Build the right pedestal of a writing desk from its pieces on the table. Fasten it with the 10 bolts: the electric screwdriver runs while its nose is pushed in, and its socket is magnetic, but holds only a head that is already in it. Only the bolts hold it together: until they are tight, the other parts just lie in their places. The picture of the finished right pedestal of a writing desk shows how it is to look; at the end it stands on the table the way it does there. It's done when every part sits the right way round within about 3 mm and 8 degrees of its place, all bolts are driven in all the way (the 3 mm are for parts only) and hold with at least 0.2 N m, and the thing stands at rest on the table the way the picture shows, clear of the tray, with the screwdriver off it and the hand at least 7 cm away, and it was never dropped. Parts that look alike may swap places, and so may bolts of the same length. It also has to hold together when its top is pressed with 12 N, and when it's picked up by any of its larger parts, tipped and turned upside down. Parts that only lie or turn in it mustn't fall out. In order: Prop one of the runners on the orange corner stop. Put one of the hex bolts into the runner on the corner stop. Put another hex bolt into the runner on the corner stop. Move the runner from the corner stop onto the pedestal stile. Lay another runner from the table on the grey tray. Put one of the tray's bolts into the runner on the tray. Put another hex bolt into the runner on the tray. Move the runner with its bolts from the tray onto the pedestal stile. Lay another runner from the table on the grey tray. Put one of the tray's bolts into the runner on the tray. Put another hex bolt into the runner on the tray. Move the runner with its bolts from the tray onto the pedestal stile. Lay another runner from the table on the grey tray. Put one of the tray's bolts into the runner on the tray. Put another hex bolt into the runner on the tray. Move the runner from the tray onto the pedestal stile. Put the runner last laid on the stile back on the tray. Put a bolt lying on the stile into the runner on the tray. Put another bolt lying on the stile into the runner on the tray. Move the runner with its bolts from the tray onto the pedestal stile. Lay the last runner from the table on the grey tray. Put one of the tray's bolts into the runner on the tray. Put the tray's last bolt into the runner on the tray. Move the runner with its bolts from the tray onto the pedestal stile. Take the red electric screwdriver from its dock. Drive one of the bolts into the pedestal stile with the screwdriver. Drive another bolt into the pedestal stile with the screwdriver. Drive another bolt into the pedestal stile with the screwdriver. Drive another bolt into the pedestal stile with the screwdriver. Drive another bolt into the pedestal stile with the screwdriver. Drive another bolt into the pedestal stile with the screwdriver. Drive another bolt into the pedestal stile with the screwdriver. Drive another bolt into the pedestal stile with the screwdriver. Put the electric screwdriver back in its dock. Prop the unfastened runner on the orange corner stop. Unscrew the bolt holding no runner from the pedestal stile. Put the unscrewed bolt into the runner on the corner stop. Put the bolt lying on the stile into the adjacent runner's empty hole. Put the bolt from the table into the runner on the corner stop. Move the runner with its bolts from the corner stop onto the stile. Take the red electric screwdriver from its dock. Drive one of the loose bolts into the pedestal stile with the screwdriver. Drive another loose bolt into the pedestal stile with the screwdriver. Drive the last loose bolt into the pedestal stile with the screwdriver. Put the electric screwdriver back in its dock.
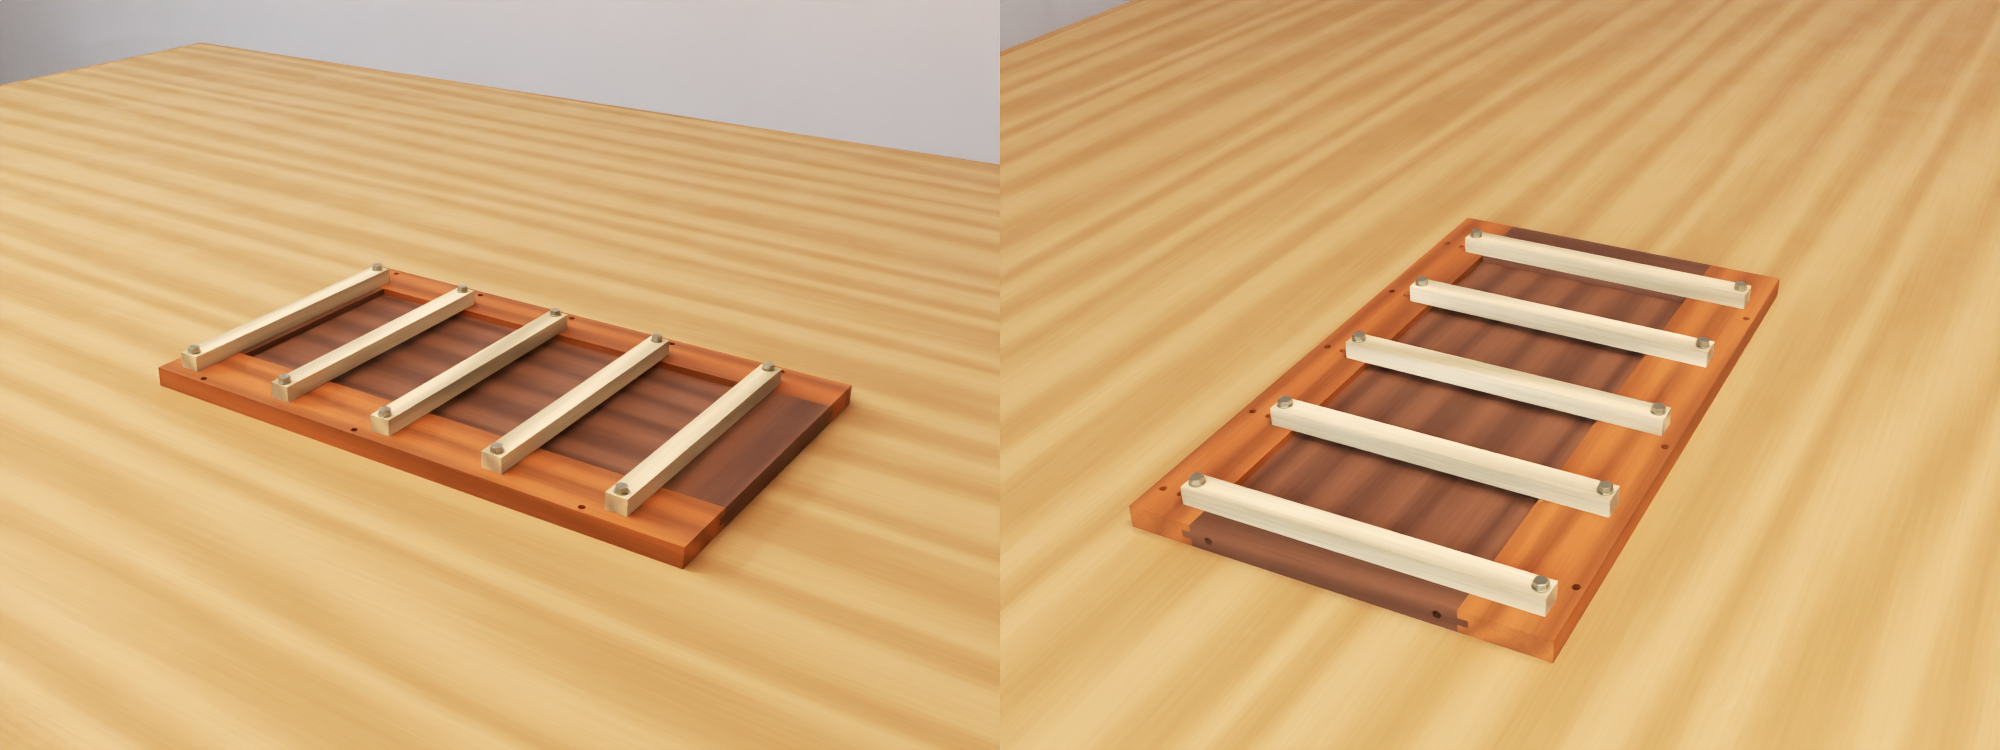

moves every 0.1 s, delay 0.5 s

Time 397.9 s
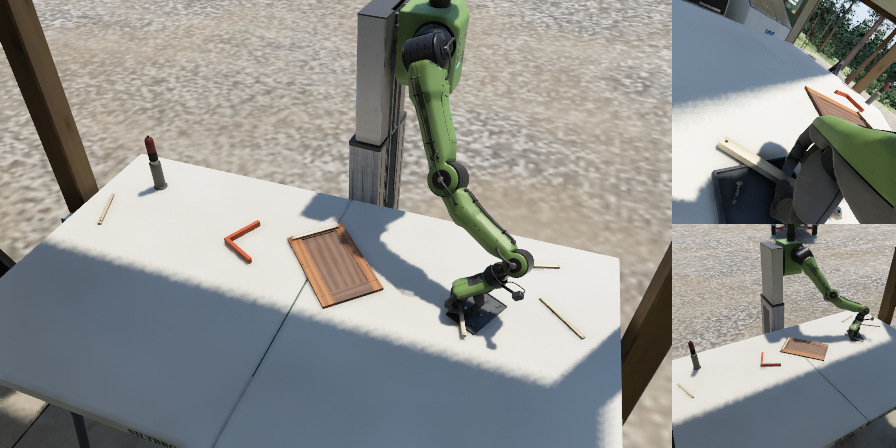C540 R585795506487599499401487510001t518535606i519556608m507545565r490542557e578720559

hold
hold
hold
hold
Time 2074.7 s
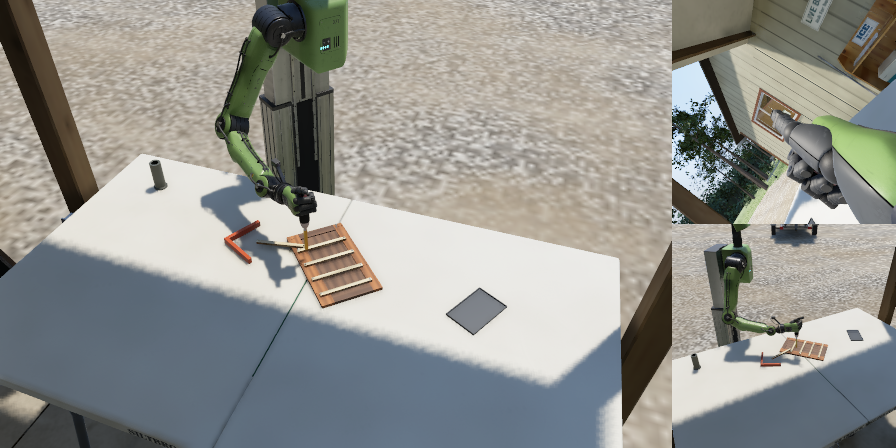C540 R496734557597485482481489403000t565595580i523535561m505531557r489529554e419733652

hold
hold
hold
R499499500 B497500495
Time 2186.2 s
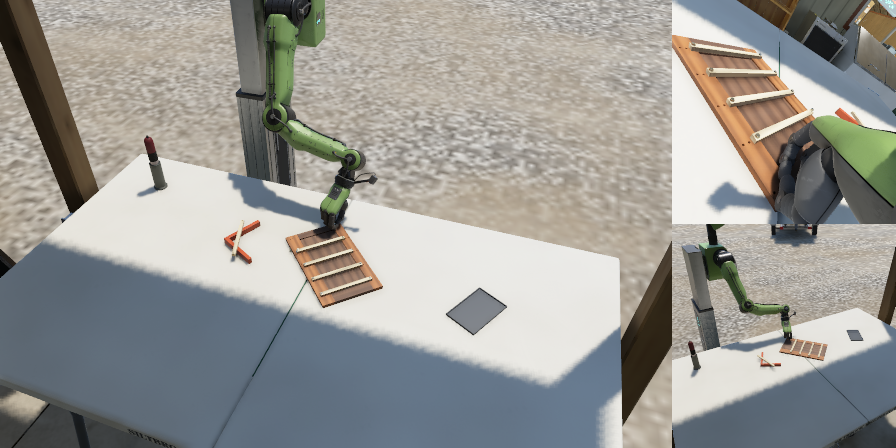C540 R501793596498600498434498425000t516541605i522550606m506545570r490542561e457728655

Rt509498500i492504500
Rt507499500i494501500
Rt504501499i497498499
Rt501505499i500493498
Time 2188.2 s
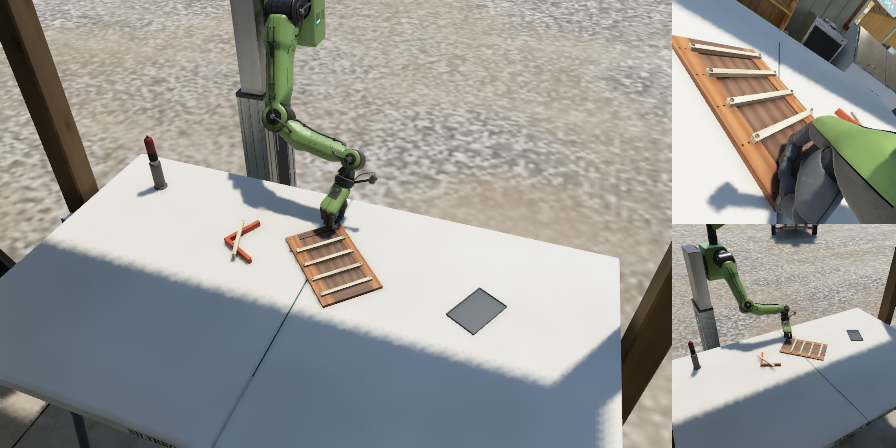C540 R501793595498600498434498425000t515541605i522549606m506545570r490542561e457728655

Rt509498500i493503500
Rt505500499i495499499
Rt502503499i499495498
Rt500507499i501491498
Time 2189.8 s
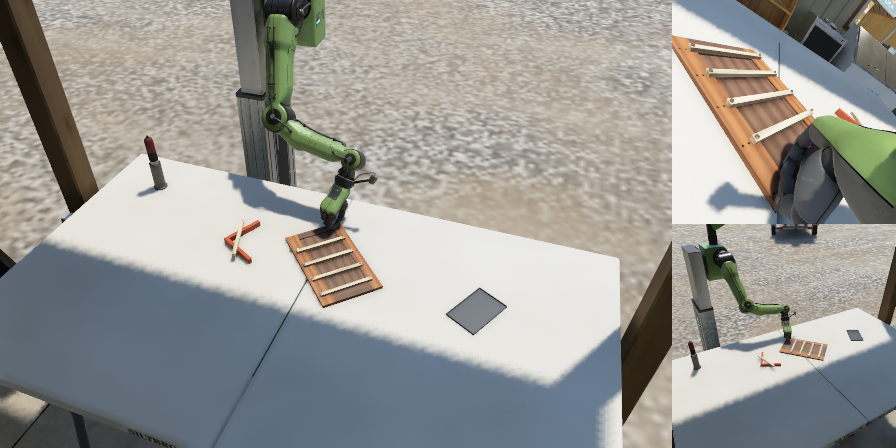C540 R501793595498600498434498425000t516541604i521550606m506545570r490542561e457728655

Rt494495500i504505501
Rt497495501i503505502
Rt502496501i500505501
Rt506497500i496504500
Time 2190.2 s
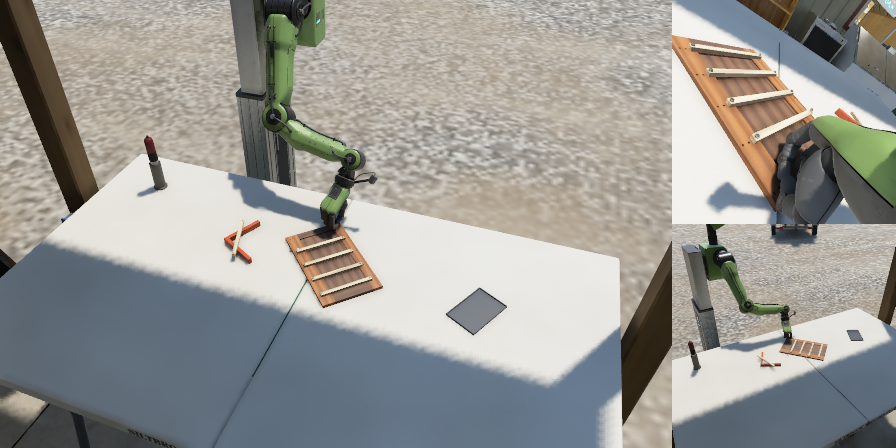C540 R501793596498600498434498425000t515541604i523550606m506545570r490542561e457728655

Rt507498500i494503500
Rt499500500i501500500
Rt501499502i499501501m500499503r500499502
Rt502499502i497502501m500499504r500499504
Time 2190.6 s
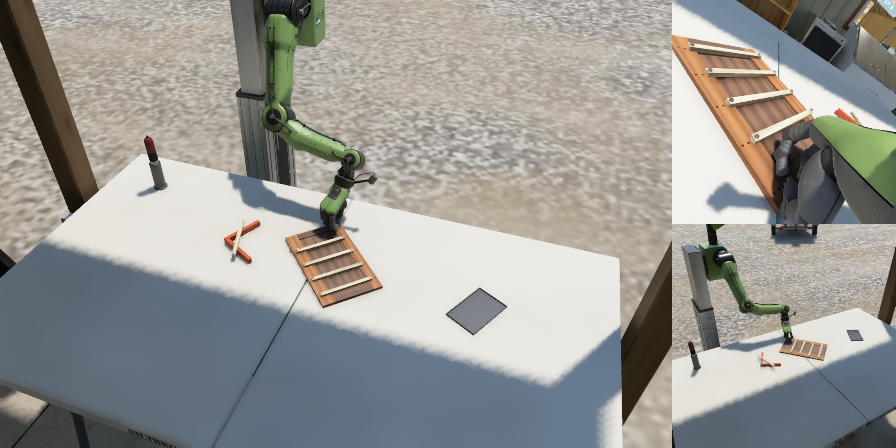C540 R501793595498600498434498425000t510537605i526555607m506545570r490542561e457728655

Rt503500501i494500500m500499504r500499504
Rt501505500i497495500r500499503
Rt500505500
Rt500504500i500495500
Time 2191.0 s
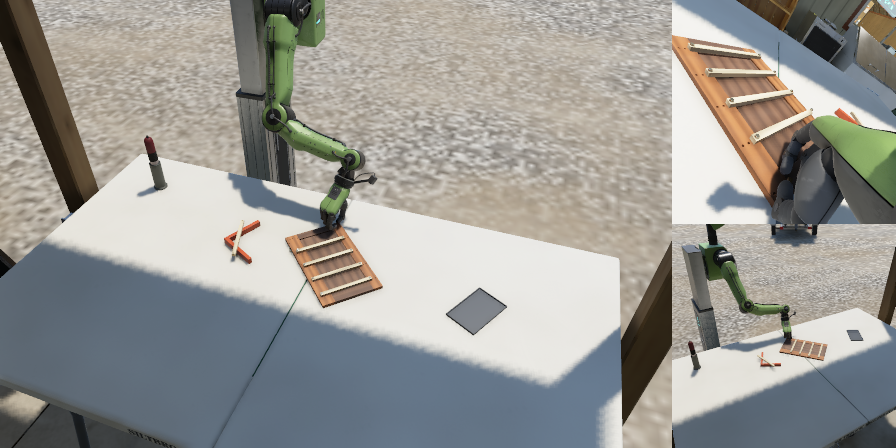C540 R501793595498600498434498425001t515535605i524558607m506545570r490542561e457728655

Ri500500499
Rt500503500
Rt500503500i500501500
Rt500499500i500499500
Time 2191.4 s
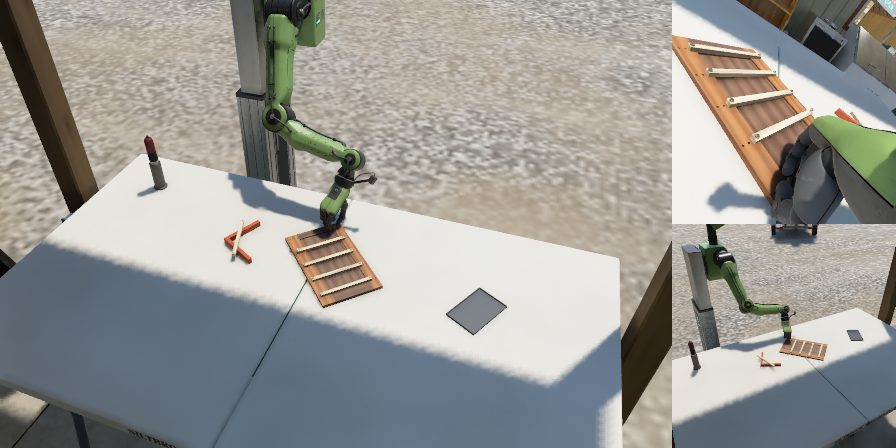C540 R501793595498600498434498425000t517537606i518556608m506543574r490540566e457728655

Rt501501498i501497499m500500499r500500499
Rt501504497i501494497m500500497r500500497
Rt501506496i501494496
Ri501495497m500500497r500500497
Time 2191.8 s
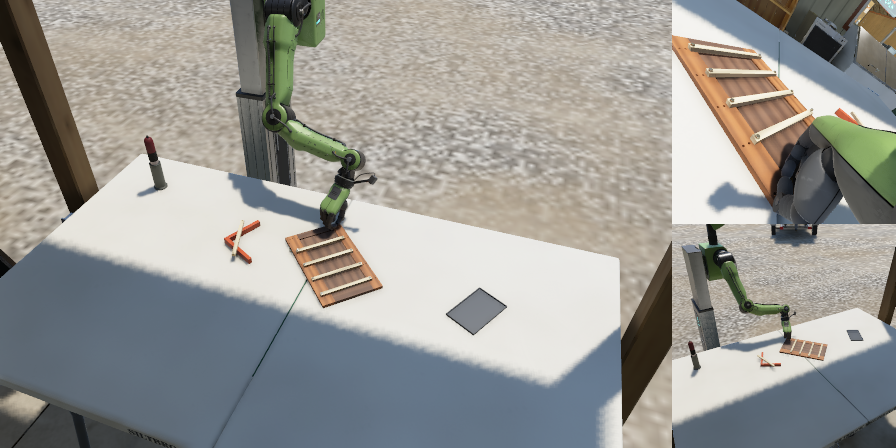C540 R501793595498600498434498425000t517540607i519556608m506543574r490540566e457728655

Rm500500497r500500497
Rm500500497
Rm500500497r500500497
Rm500500497r500501497
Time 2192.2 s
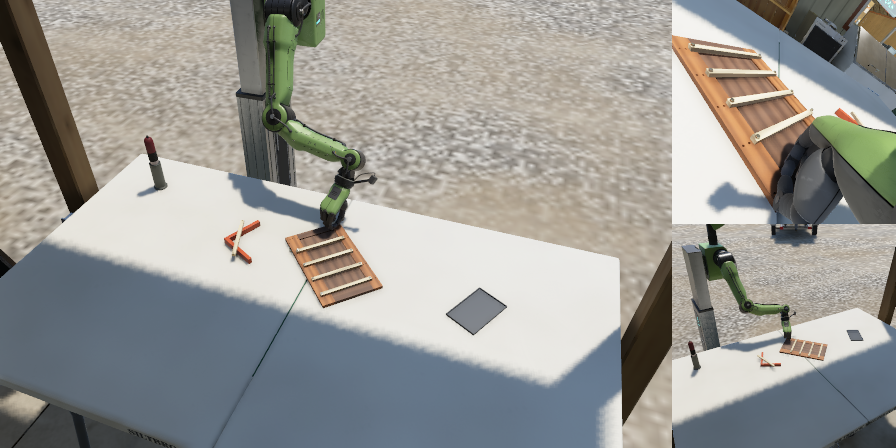C540 R501793595498600498434498425000t518542605i519552606m506543572r490540564e457728655

Rm500500497
Rm500500497r500501498
Rm500500497r500501498
Rm500501498
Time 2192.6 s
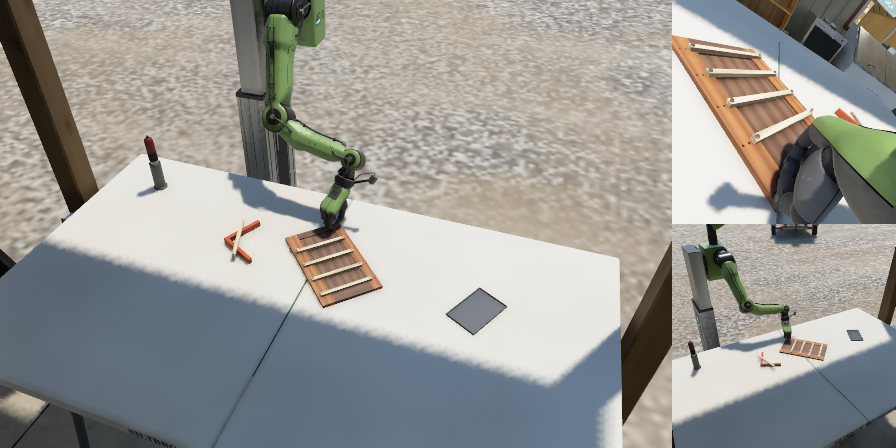C540 R501793595498600498434498425000t518542605i520552606m507543569r490540561e457728655

Rr500501499
Rm500501499r500501499
hold
hold
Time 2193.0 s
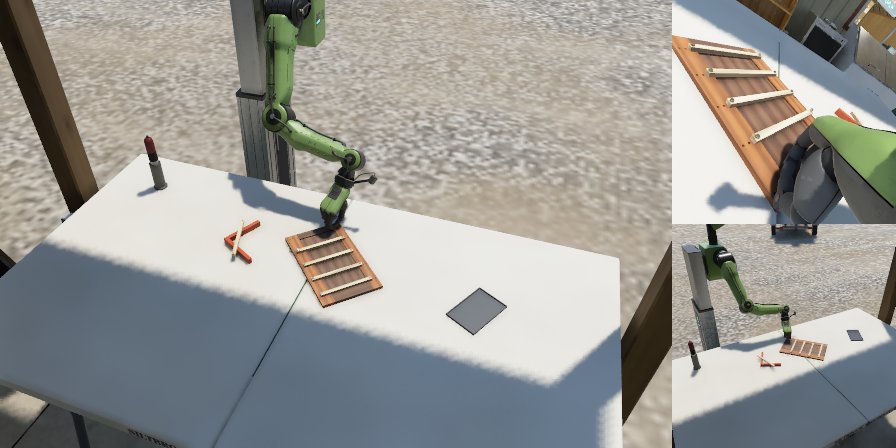C540 R501793595498600498434498425000t518542605i520552606m507544565r490541558e457728655

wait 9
Rt501507496i501494497
Rt502512493i502489494m500500501
Rt502513492i502489493
Ri502488493
Rt502514491m500500499
hold
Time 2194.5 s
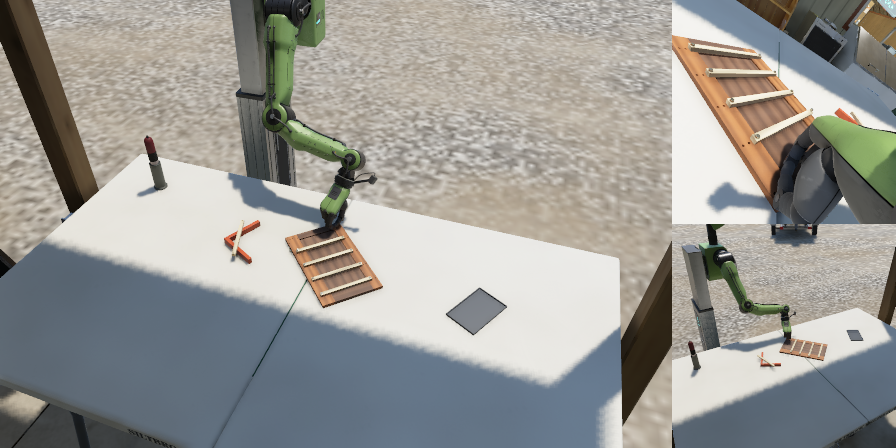C540 R501793595498600498434498425000t518542605i520552606m507545563r490543556e457728655

Ri503487492
hold
hold
Rt502515490
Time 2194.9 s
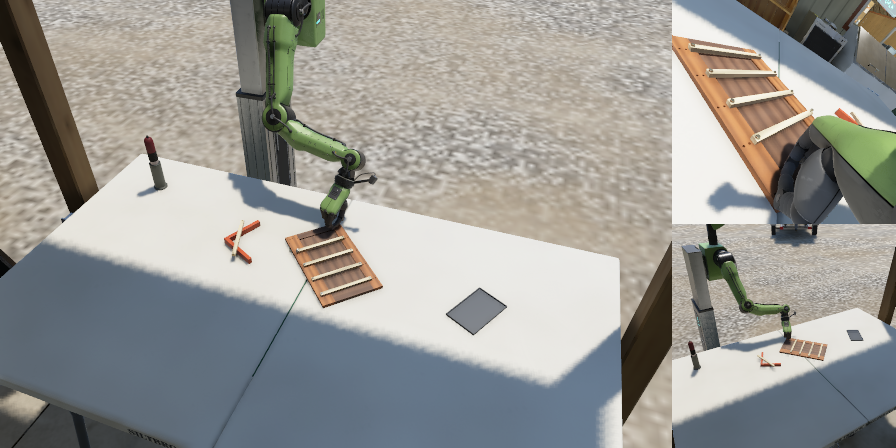C540 R501793595498600498434498425000t518542606i519551607m507545563r490543556e457728655

hold
hold
Ri503487491
hold
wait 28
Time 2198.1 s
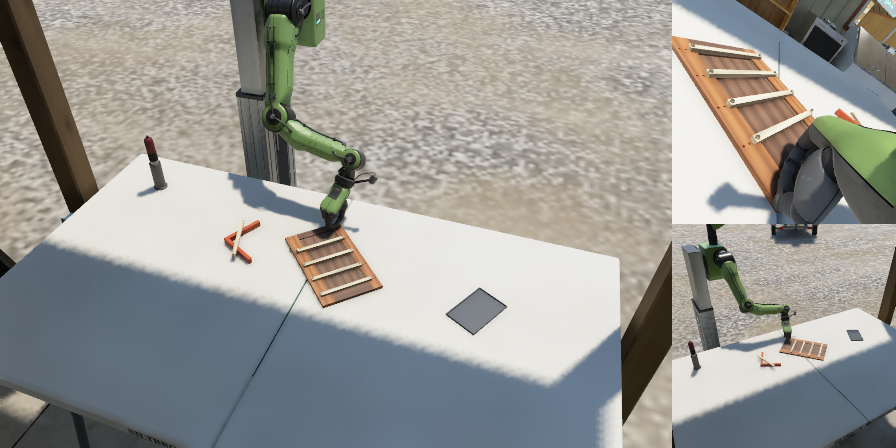C540 R501793595498600498434498425000t518542606i519551607m507545562r490543556e457728655

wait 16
Rt502513492i502489493m500500501r500500501
Rt501503497i501498497m500498504r500498505
Rt500493501i499507500m500499506r500497507
Rt500490502i499510501m500498508r500499505
Ri498510502m500500507r500499506
Rt500495500m500501506r500500504
hold
hold
Ri500499500
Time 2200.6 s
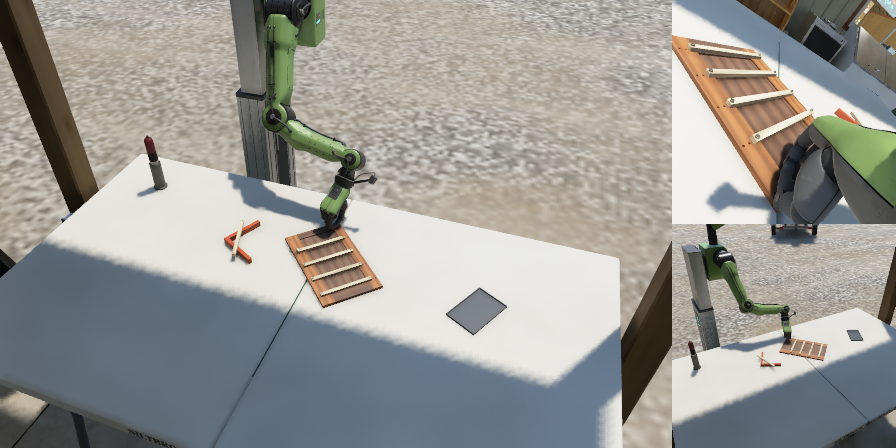C540 R501793595498600498434498425000t518540606i519554606m507543567r490540561e457728655

hold
hold
hold
hold
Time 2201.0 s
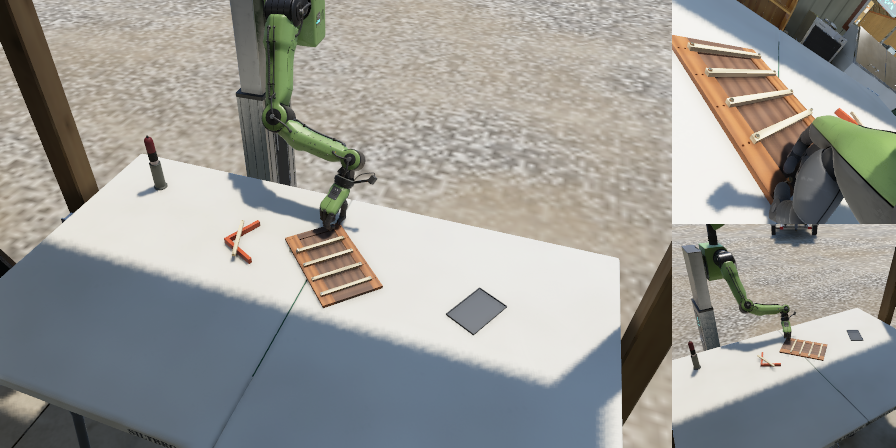C540 R501793595498600498434498425006t518532607i518562608m507544574r490540566e457728655

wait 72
R499500501
R497500501
R496500501
R497500502500500500500
hold
R499500501500500500500
R500500500
hold
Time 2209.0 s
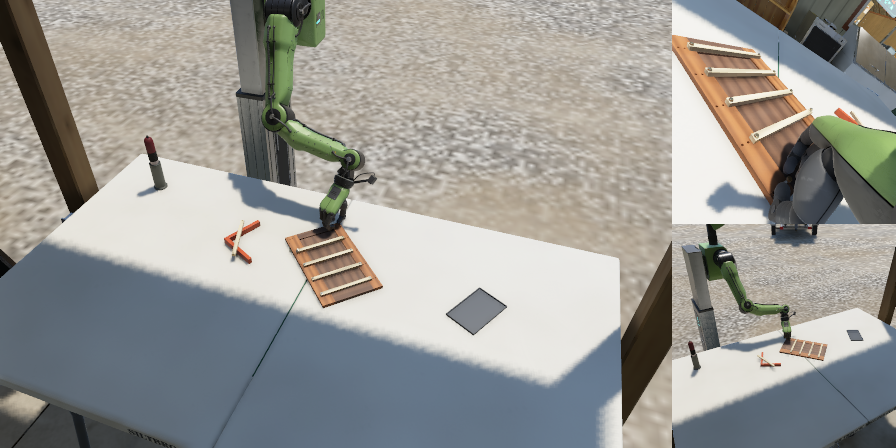C540 R500793596498600498434497425006t518532607i518562608m507544574r490540566e456728655

hold
hold
hold
hold
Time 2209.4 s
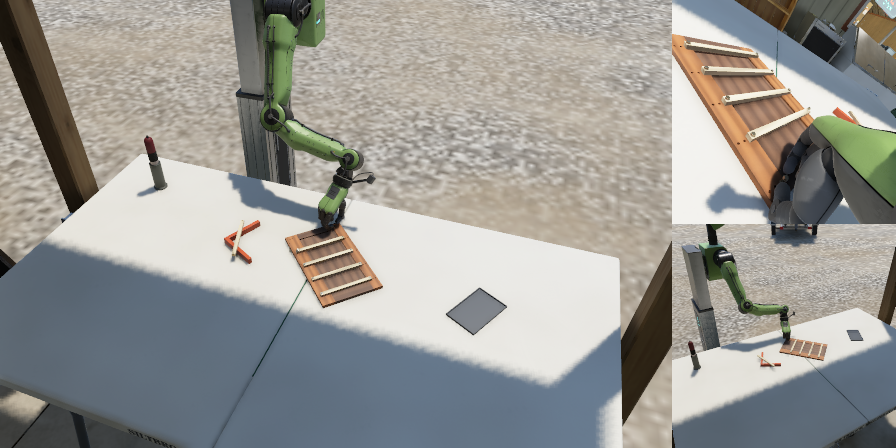C540 R500793596498600498434497425006t518532607i518562608m507544574r490540566e455728655

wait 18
Rt500504500i501495500
Rt500505500
Ri501494500
Ri500494500
Ri500499500
Rt499497499i500498498
Rt500499498i501497497m500500498r500500498
Rm500500497r500500497
Rt500501500i500497499m500500497r500500497
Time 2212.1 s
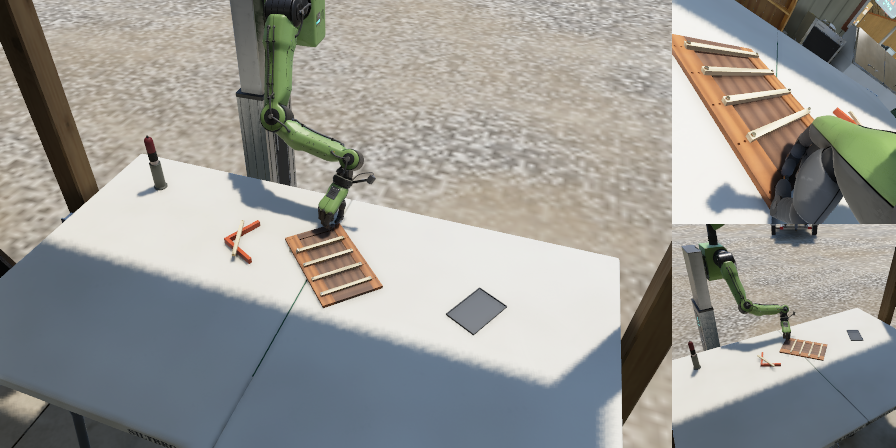C540 R500793596498600498434497425000t518537607i519556609m507544575r490540566e455728655

Rt500501500i500497499m500500497r500500497
Rm500500497r500501498
Rr500501498
hold
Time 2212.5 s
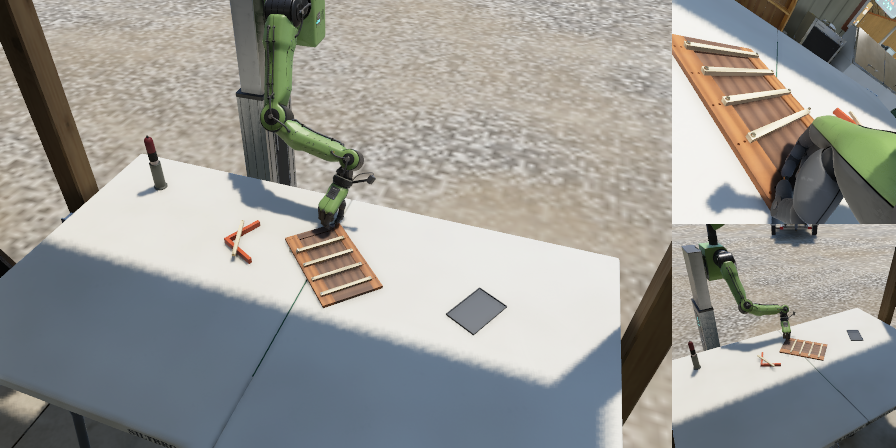C540 R499793596498600498434497425000t518535605i519555608m507544573r490540565e455728655

Rm500500499
hold
hold
hold
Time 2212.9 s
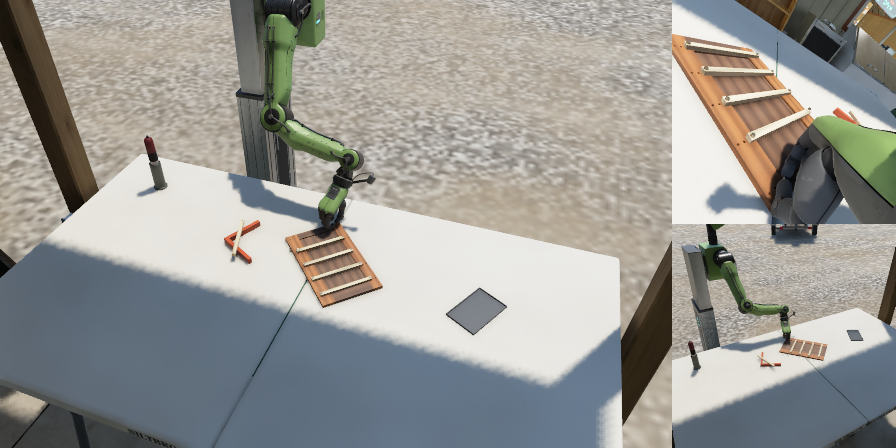C540 R500793596498600498434497425000t518536605i519554608m507544569r490541561e455728655

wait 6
Rt500503499m500500501
Rt500500499i500502500m500500502r500500502
Rt500497500i500505500m500500503r500500503
Rm500500503
Rt501498500r500500502
Rt501499500m500500502r500500502
hold
Rt501501500i500498500m500501502r500500502
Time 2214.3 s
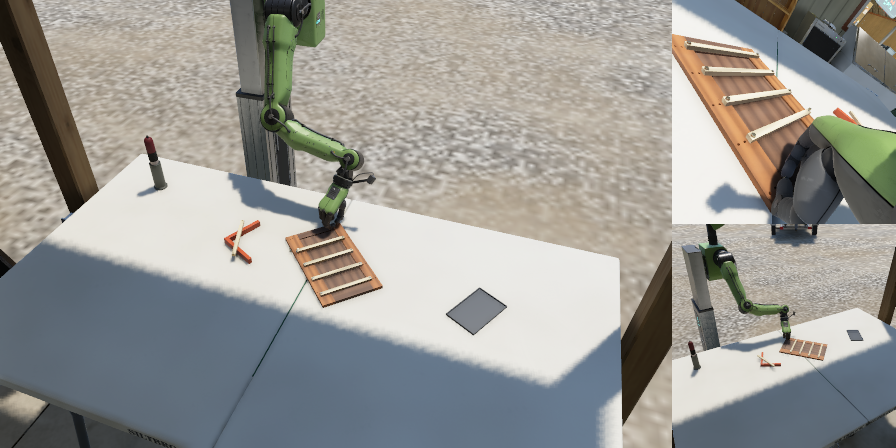C540 R500793596498600498434497425000t518536605i519557608m507544570r490541562e456728655

Rt500502500i500496500
Rt500504499i500494499
Rt500505499i501494499m500500501r500500501
Rt499504500
Ri501496499
Rt498502499
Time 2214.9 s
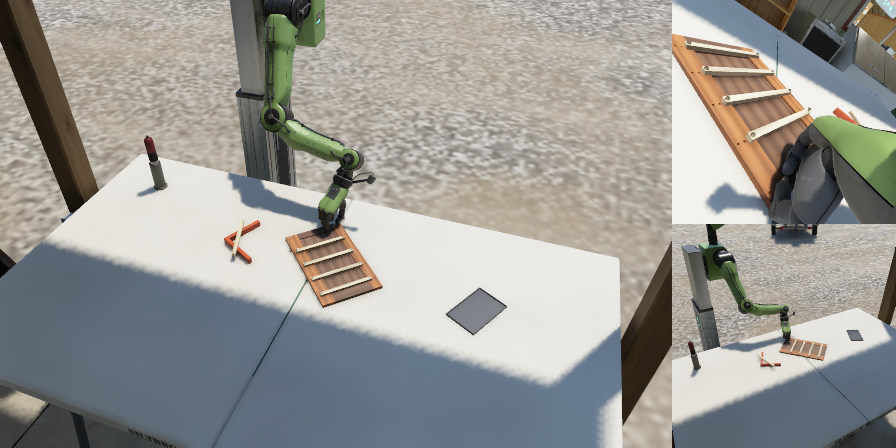C540 R500793596498600498434497425003t519534605i519558608m507544574r490541566e455728655

Rt498503499i502496498m500500501
Rt497503499
Ri502496498
Rt497504499i501496499r500500501
